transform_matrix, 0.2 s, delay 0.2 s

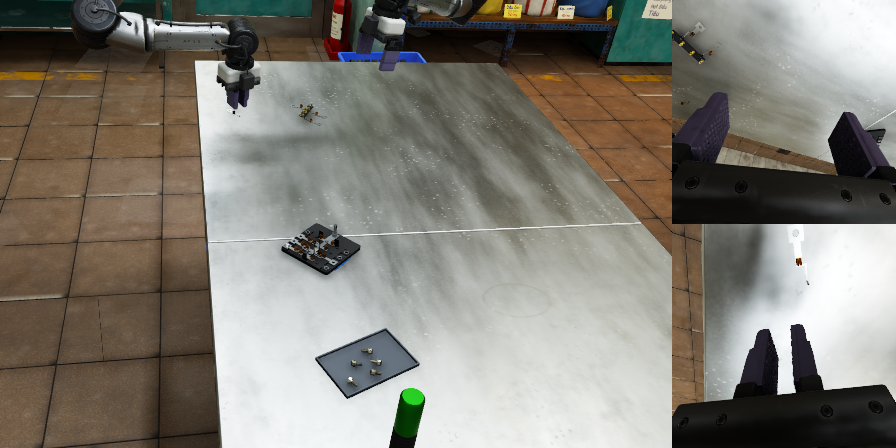R 277 -66 69, -9 -4 -99, -44 90 0, 16. L 383 249 233, 5 -14 -99, 95 31 0, 94. Base. Camera 1898 -202 867, -79 21 -58, 19 98 9
right matrix: -0.893 -0.442 -0.092 0.277 -0.439 0.897 -0.043 -0.066 0.101 0.002 -0.995 0.069; gripper: 0.016
left matrix: -0.303 0.952 0.046 0.383 0.941 0.307 -0.142 0.249 -0.149 0.000 -0.989 0.233; gripper: 0.094
base: 0.000 0.000 0.000

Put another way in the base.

right matrix: -0.893 -0.441 -0.090 0.278 -0.439 0.897 -0.044 -0.067 0.101 0.000 -0.995 0.070
left matrix: -0.303 0.952 0.047 0.385 0.941 0.307 -0.143 0.248 -0.151 0.001 -0.989 0.233
base: -0.055 0.000 0.000
